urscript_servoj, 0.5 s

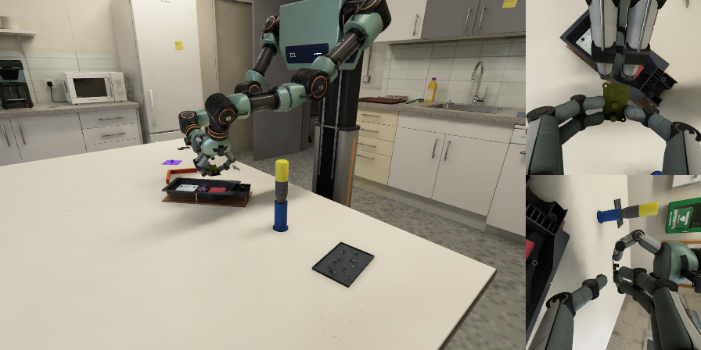R joints 29 -4 49 64 -74 -96, 594 13 927, 15 90 -41, 7 40 91, 15, tips 0 -17 145, 12 16 146, -12 15 146. L joints 43 -8 42 18 -87 -6, 605 64 902, -8 -41 -91, -98 17 0, 24, tips 0 22 129, 12 -18 131, -12 -19 131. Torso joints 834. Base. Camera 1036 856 1221, -59 -73 -35, -78 63 0
servoj([0.5128, -0.0719, 0.8467, 1.1248, -1.2882, -1.6766]) # right
rq_move(224) # right
set_thumb([0.000, -0.017, 0.145]) # right
set_index([0.012, 0.016, 0.146]) # right
set_middle([-0.012, 0.015, 0.146]) # right
servoj([0.7511, -0.1383, 0.7338, 0.3167, -1.5248, -0.0969]) # left
rq_move(207) # left
set_thumb([0.000, 0.022, 0.129]) # left
set_index([0.012, -0.018, 0.131]) # left
set_middle([-0.012, -0.019, 0.131]) # left
set_torso([0.834])
set_base([0.000, 0.000, 0.0000])

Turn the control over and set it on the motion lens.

servoj([0.5084, -0.1076, 0.8411, 1.0828, -1.2413, -1.6724]) # right
rq_move(223) # right
set_middle([-0.012, 0.016, 0.146]) # right
servoj([0.7492, -0.1377, 0.7378, 0.3178, -1.5248, -0.0982]) # left
rq_move(212) # left
set_thumb([0.000, 0.021, 0.129]) # left
set_index([0.012, -0.017, 0.130]) # left
set_middle([-0.012, -0.017, 0.130]) # left
set_base([0.000, 0.000, -0.0001])
